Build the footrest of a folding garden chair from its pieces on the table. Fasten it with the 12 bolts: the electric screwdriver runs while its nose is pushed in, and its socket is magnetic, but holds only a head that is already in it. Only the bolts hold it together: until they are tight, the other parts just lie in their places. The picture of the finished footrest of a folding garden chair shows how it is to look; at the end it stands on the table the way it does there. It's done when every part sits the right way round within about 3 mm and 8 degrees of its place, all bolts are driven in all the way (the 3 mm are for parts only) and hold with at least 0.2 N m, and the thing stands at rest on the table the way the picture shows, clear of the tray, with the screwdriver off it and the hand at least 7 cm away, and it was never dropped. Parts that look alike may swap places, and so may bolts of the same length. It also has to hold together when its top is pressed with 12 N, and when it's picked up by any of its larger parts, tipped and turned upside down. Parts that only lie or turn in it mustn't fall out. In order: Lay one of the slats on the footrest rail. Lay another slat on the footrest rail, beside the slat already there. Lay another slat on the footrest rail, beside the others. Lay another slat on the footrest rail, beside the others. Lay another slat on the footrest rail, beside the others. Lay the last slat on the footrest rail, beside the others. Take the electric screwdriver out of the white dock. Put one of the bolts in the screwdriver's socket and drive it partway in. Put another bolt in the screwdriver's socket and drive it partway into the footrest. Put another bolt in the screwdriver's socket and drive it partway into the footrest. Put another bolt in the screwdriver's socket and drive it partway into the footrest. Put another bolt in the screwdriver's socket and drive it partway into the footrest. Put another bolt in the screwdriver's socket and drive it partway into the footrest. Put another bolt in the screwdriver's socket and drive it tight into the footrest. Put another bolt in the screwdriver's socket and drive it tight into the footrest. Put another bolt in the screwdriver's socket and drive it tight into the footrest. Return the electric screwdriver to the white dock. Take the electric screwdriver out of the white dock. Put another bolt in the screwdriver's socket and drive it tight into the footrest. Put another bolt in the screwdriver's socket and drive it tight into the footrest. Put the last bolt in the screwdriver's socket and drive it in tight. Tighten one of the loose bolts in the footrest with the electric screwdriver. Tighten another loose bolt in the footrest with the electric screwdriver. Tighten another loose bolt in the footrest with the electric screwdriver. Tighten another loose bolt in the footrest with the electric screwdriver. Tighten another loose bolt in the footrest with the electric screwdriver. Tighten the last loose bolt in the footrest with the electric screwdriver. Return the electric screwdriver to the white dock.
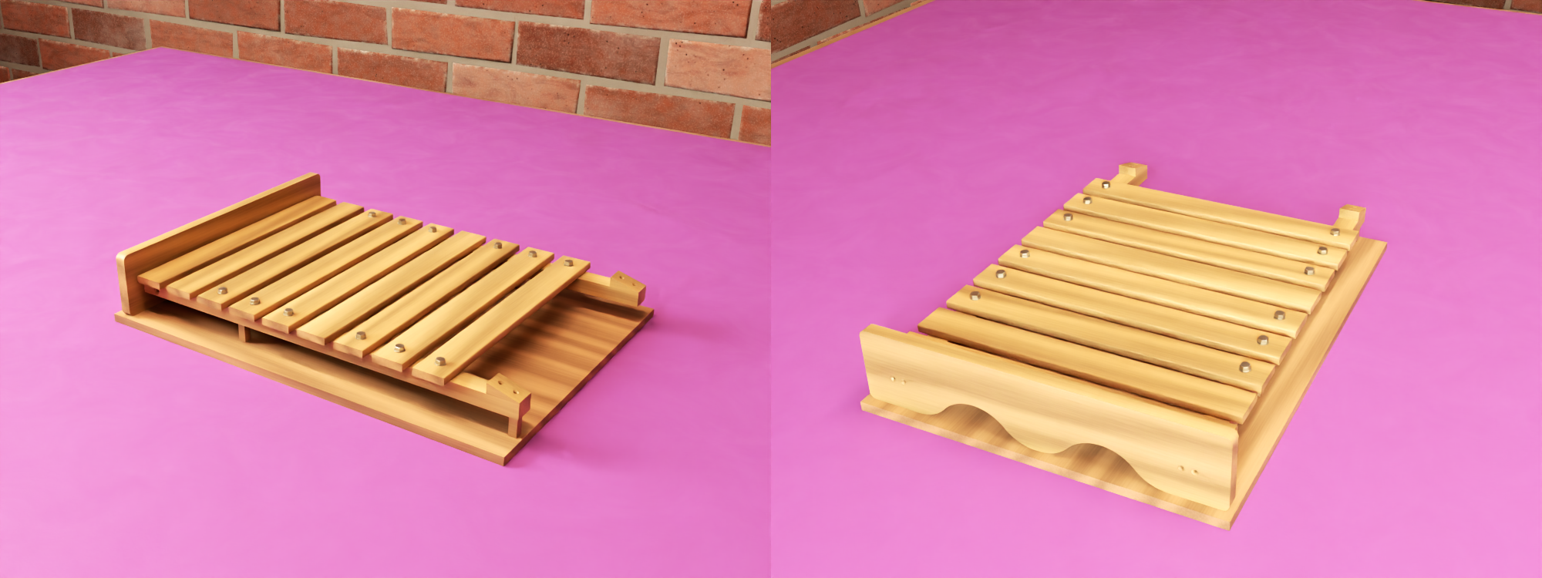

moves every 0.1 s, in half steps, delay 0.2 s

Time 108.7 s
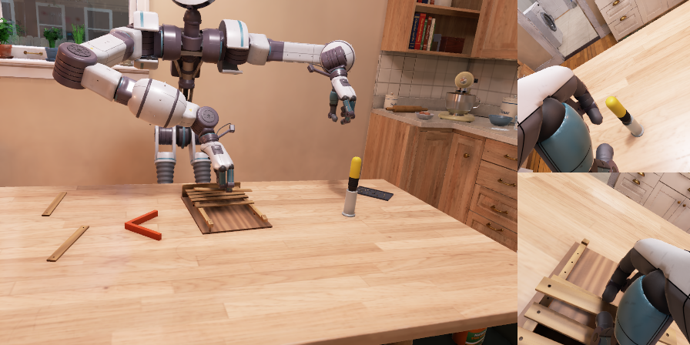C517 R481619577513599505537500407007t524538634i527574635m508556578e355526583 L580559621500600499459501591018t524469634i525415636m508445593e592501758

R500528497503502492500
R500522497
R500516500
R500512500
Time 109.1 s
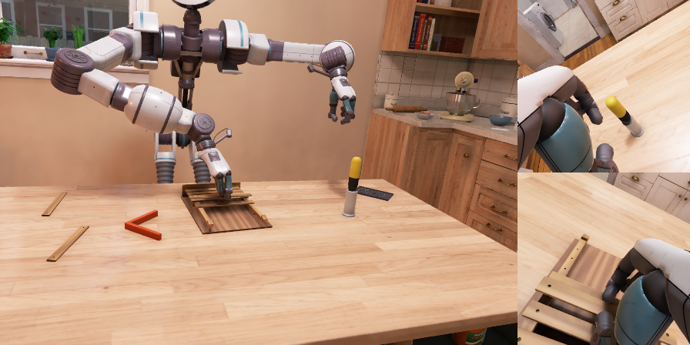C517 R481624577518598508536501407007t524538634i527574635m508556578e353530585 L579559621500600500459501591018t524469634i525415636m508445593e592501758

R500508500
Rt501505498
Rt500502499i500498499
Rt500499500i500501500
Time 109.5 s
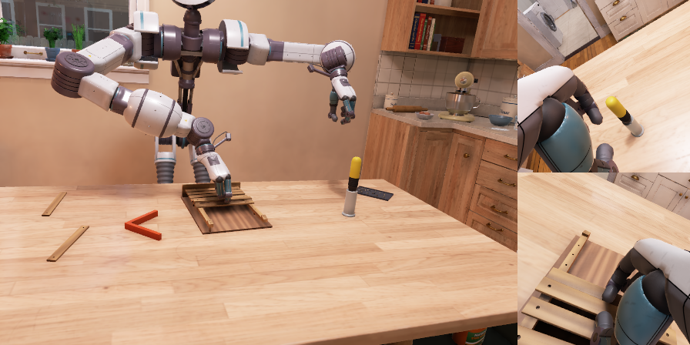C517 R481627577519598508536501407007t524538634i527574635m508556578e353532585 L580559621500600500459501591018t524469634i525415636m508445593e592501758

hold
Rt500499500
Rt500498500i499504500m500499504
Rt500495500i499508500m500499507
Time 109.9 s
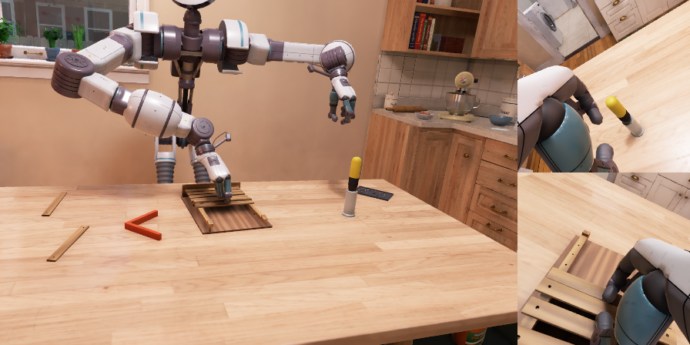C517 R481627577519598508536500407008t524537634i527575635m508556578e353532585 L580559621500600500459501591018t524469634i525415636m508445593e592501758

Rt500493500i499509500m500500507
Rt500496500m500500508
Rt500499500m500500507
Rm500499506
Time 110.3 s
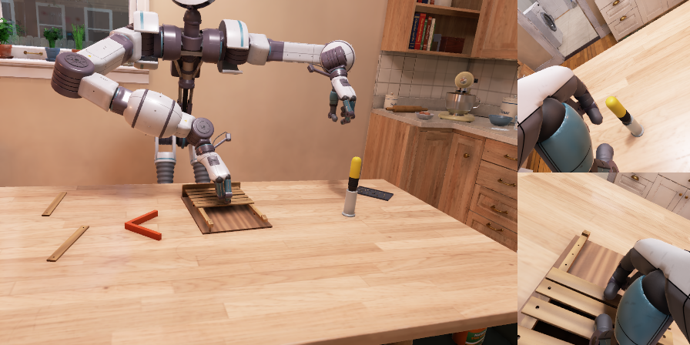C517 R481627577519598508536500407017t524531633i526583635m508555585e353532585 L580559621500600500459501591018t524469634i525415636m508445593e592501758

hold
Rm500500502
Rm500500501
hold
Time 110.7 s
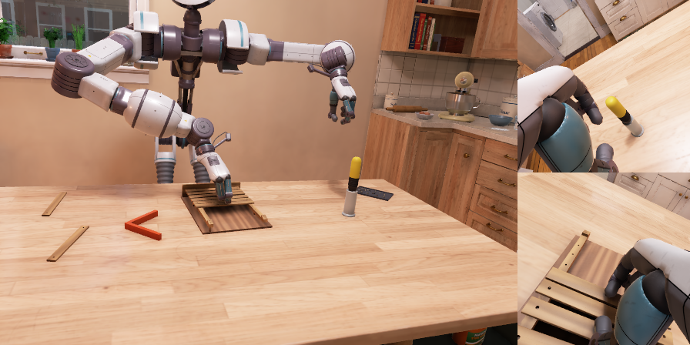C517 R481627577519598508536500407017t524532633i526584636m508554593e353532585 L580559621500600500459501591018t524469634i525415636m508445593e592501758

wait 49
R500496500
R501490501e502490496
R501486501
R496484501t500499500i500502500
R477480499500502500500
R455474495500506500500e460478503
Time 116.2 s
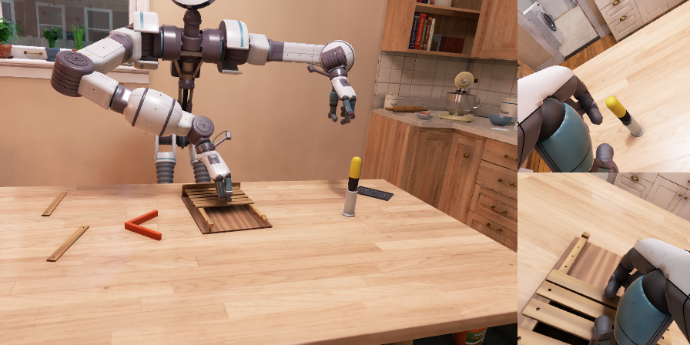C517 R481625577519598507536500407017t524532633i526584636m508554593e353530585 L580560621500600500459501591018t524469634i525415636m508445593e592501758

R427472490500514503500t500499500
R409474488500522506500e431476513
R397482487501524507500
R396484485501524504500e422482521
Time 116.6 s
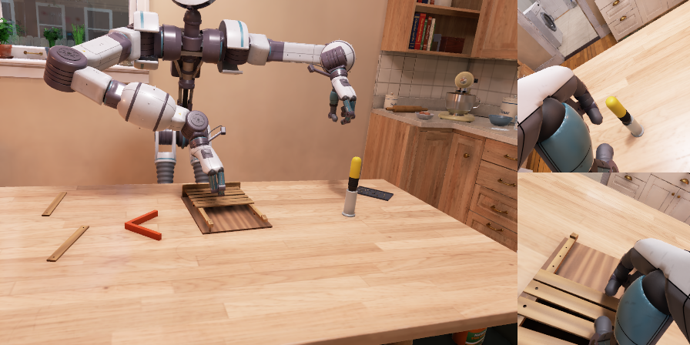C517 R470619576518598506529500404019t524531633i526586636m508554593e342526586 L580559621500600499459501591018t524469634i525415636m508445593e592501758

R393490485501524504500
R392488484500522506500e418482528
R389488484500522506500e417478533
R389490484501520504500
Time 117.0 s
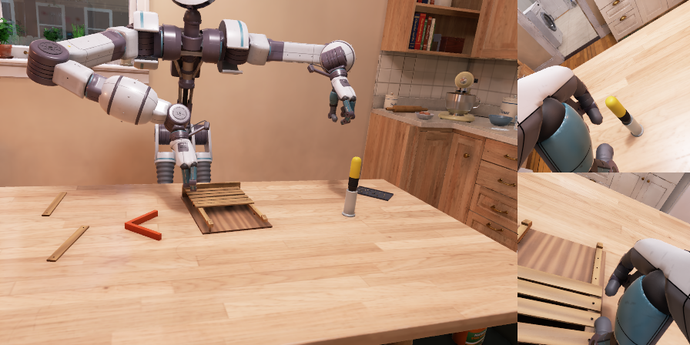C517 R449616573516599503513501401019t524530633i526586636m508554593e325523592 L580560621500600499459501591018t524469634i525415636m508445593e592501758

R389492484501520504500e417480542
R392494484501518504500
R393492482500518503500e422478548
R395494484500518503500
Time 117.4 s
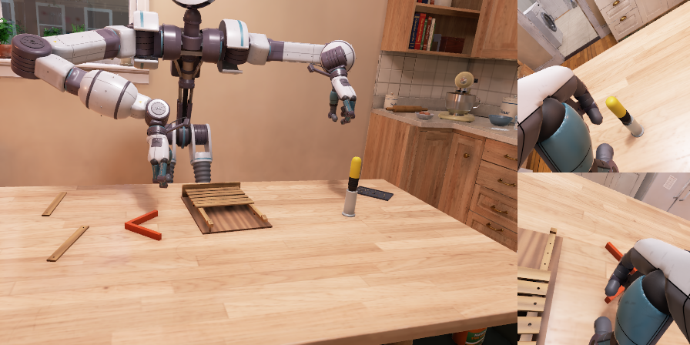C517 R426614570514599501499501400019t524530633i526586636m508554593e308519601 L579560621500600499459501591018t524469634i525415636m508445593e592501758

R393494485500518503500
R395494487500518503500e429480555
R390494485500516503500
R388494482500516503500
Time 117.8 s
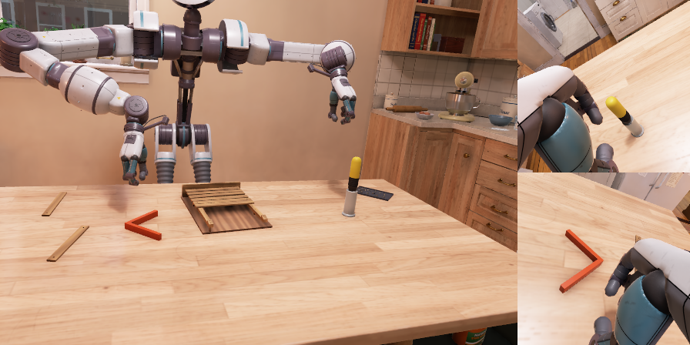C517 R405613567513599500486501401019t524530633i526586636m508554593e293515612 L580560621500600499459501591018t524469634i525415636m508445593e592501758

R388496482501518501500e435480568
R389496481501518501500
R391496479499518501500
R389500481500518503500
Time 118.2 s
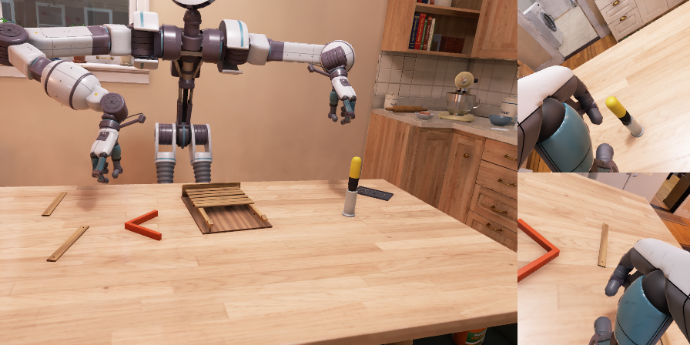C517 R382612564512599498474501403019t524530633i526586636m508554593e280511626 L579559621500600499459501591018t524469634i525415636m508445593e592500758

R392496481499518501500
R392496484500518500500
R390500485500518500500
R395504484499518501500
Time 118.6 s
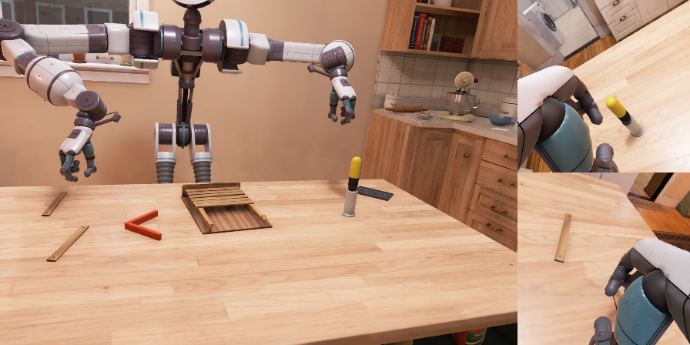C517 R360611560511599496463501407019t524530633i526586636m508554593e270509640 L580559621500600499459501591018t524469634i525415636m508445593e592501758

R395506484499520501500
R392506484499522501500
R388506485500522500500
R388506485500522500500
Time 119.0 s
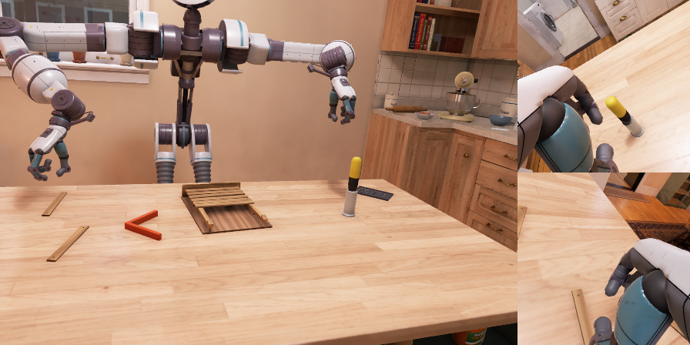C517 R338612558511599495451501413019t524530633i526586636m508554593e265507651 L580559621500600499459501591018t524469634i525415636m508445593e592501758

R389508484499526501500
R392508484499528501500
R400512484500526500500
R412516485500522500500e495504515
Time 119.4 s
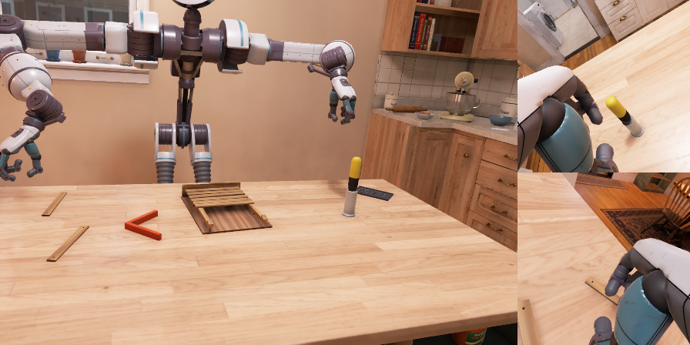C517 R316614555510599493437500423019t524530633i526586636m508554593e262504659 L579559621500600499459501591018t524469634i525415636m508445593e592501758

R435520491499514501500
R459520496
R482506498
hold
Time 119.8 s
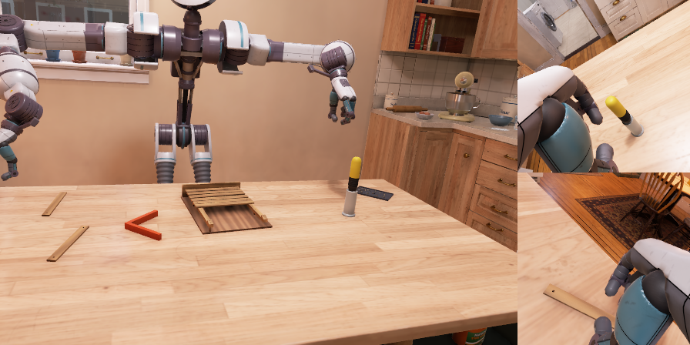C517 R300617553509599492427501431019t524530633i526586636m508554593e261505661 L579560621500600500459500591018t524469634i525415636m508445593e592502758

hold
hold
hold
hold
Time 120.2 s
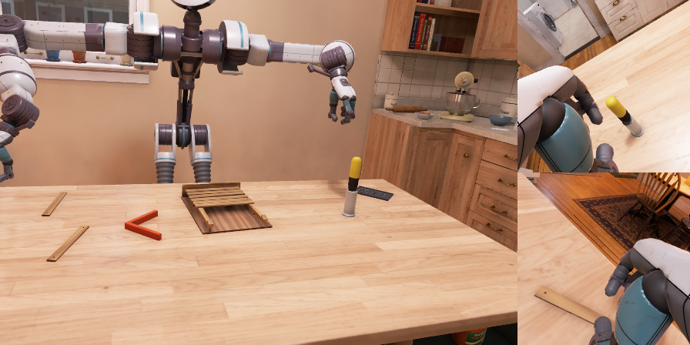C517 R298618553509599491427500432019t524530633i526586636m508554593e261505661 L580559621500600499459501591018t524469634i525415636m508445593e592501758

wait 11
R499502499
R498510494
R496522490
R496542480
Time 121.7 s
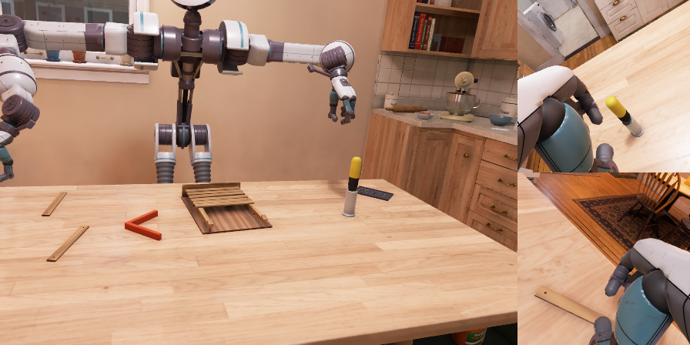C517 R298618552508599491427500432019t524530633i526586636m508554593e261505661 L580559621500600500459501591018t524469634i525415636m508445593e592501758

R495560473
R496566477
R495562488500502500500
R497544497
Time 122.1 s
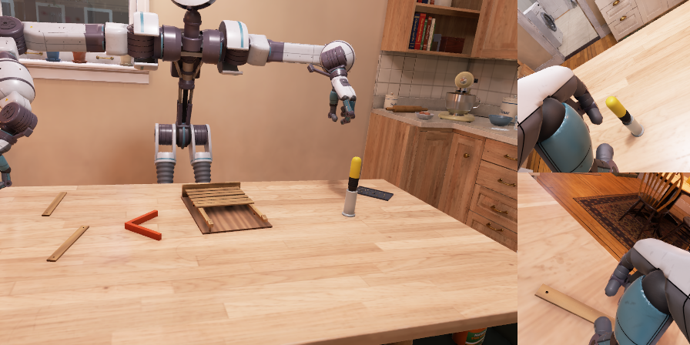C517 R297627548509599491427500432019t524530633i526586636m508554593e264509653 L580559621500600500459501591018t524469634i525415636m508445593e592501758

R500528503
R500516503
R500512503
R501508501
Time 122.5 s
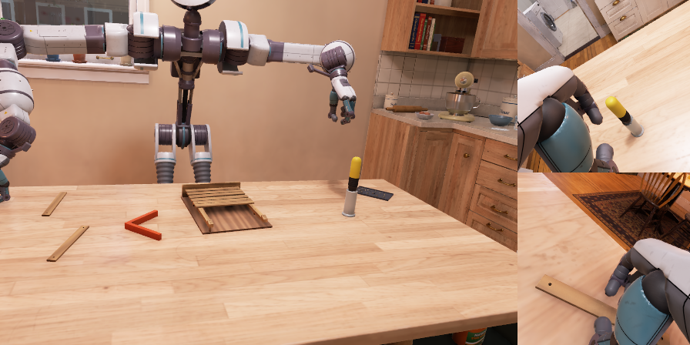C517 R297635548509599491426500432019t524530633i526586636m508554593e266511650 L579559621500600500459501591018t524469634i525415636m508445593e592501758

hold
Ri499500500
hold
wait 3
R500504500
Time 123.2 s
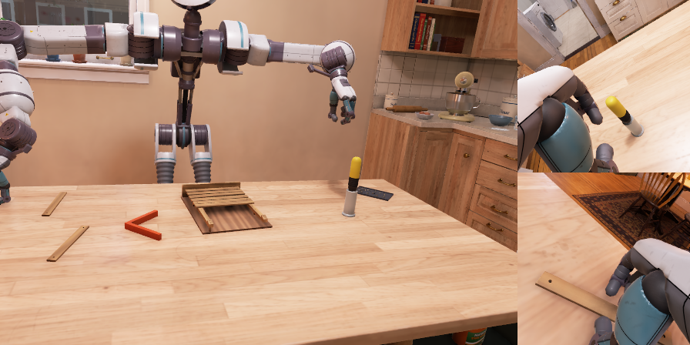C517 R297636548508599491427500432019t524531633i525586635m508554593e266511649 L580560621500600500459501591018t524469634i525415636m508445593e592501758

R500500500t500499501
R500498500t500502501i500498501
Rt500505500i500495500
hold
Ri501495500
Ri500495500
Rt500501500i500495500
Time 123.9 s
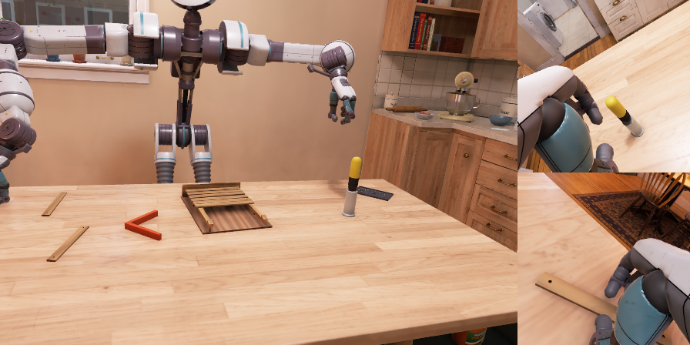C517 R297636548508599491427500432013t524535633i526582635m508554593e266511650 L579559621500600500459501591018t524469634i525415636m508445593e592501758

Rt500502500i501495500
Rt500503500i501495500
Rt500503500i500495500
Rt500503500i500495500
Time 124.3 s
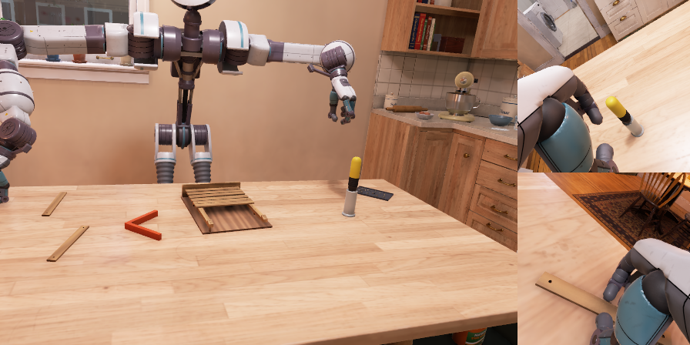C517 R297636548508599491427500432008t524537633i527576635m508554593e266511650 L580559621500600500459501591018t524469634i525415636m508445593e592501758

Rt500500499i500499499
Rt501502498i501497498m500500497
Rt501504498i501496497m500499496
hold
